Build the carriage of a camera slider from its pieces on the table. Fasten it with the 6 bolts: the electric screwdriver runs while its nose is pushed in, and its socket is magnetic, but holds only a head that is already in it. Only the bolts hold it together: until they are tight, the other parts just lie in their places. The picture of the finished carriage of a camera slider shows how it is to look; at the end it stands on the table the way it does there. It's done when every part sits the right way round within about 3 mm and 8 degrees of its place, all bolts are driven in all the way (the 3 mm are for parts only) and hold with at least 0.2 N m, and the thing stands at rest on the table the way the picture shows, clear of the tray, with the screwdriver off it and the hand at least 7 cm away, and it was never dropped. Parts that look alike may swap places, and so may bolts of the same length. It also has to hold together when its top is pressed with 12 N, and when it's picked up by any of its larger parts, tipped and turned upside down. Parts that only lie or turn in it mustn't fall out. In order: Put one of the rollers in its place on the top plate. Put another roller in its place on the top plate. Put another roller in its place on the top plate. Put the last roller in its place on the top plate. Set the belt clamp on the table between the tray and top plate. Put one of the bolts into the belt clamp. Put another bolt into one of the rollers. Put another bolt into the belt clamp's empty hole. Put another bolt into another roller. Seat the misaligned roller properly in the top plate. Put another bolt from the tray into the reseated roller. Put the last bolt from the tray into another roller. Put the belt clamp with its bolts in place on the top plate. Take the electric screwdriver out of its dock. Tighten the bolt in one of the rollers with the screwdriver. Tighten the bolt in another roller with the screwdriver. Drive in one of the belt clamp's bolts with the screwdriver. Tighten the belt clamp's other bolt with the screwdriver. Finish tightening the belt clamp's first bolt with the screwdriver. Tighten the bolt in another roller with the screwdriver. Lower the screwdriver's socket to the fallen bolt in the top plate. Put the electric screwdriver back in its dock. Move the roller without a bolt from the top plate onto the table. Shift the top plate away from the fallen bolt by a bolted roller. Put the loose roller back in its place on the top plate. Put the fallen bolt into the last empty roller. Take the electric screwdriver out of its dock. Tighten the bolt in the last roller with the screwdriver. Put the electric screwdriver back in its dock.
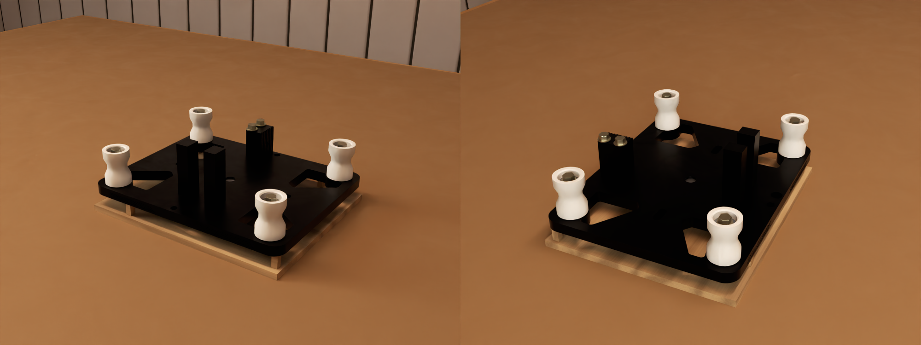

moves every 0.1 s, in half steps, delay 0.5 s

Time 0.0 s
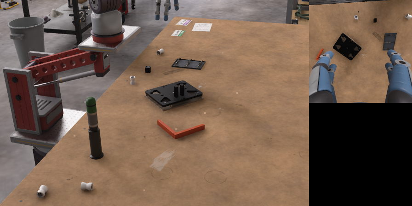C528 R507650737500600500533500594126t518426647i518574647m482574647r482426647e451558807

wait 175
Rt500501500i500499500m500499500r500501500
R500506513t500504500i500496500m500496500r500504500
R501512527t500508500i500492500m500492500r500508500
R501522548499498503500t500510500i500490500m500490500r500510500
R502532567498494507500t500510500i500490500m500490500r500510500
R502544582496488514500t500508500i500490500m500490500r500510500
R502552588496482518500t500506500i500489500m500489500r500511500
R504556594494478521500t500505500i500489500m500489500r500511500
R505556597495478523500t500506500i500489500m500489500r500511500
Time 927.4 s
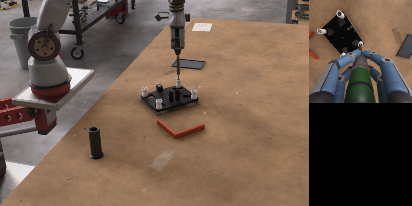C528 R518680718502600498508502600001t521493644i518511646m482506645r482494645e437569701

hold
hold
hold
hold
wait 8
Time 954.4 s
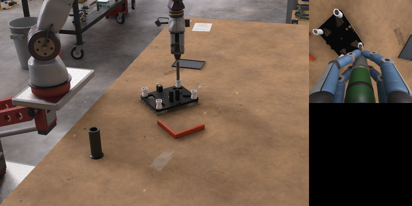C528 R517686719502600498508502600001t521494644i518511645m482506645r482494645e440570701

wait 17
R500500500
R499496498
hold
hold
hold
R502500499
hold
R502502499
hold
hold
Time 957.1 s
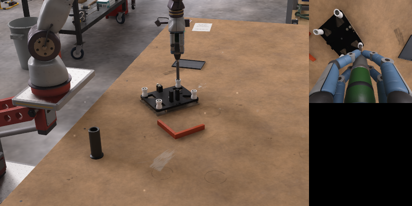C528 R517686718502600498508502600001t521494644i518511646m482506645r482494645e439570701

hold
hold
hold
hold
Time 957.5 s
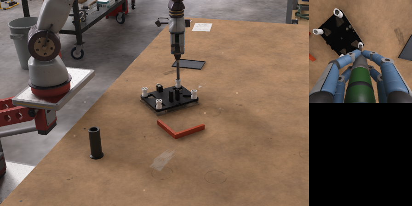C528 R517686718502600498508502600001t521494644i518511646m482506645r482494645e440570701

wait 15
R500496500
R498494501
hold
R500496500
R500498500
R500500500
R499504503
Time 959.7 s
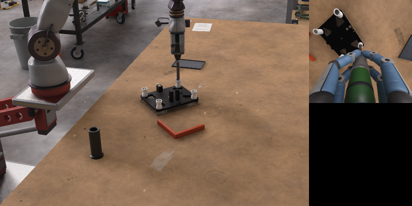C528 R517686718502600498508502600001t521494644i518511646m482506645r482494645e440570701

R499504503
hold
hold
hold
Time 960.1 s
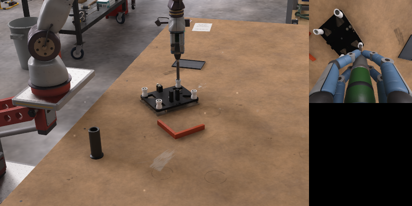C528 R517686718502600498508502600001t521494644i518511646m482506645r482494645e440570701

hold
hold
hold
hold
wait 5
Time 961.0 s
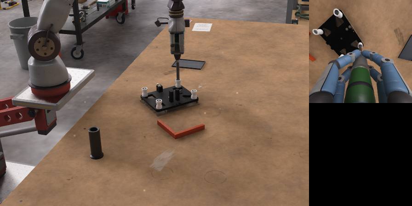C528 R517686719503600498508502600001t521494644i518511645m482506645r482494645e440570702

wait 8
R500502500
R499506498
R499508498
R499510498
hold
R499508498
hold
hold
R498506501
